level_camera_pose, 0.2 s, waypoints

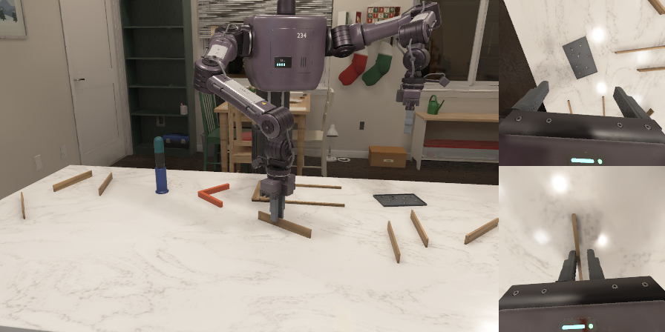R 82 485 1057, 0 100 0, 67 0 75, 18. L 510 252 1236, 0 100 0, -38 0 -93, 110. Base. Camera 1273, 0 30 95, 100 0 0
R521621514500600500567500575018 L627563559500600500462500407110 B500500500

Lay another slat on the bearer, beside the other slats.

R522621515500600500567500575023 L628563559
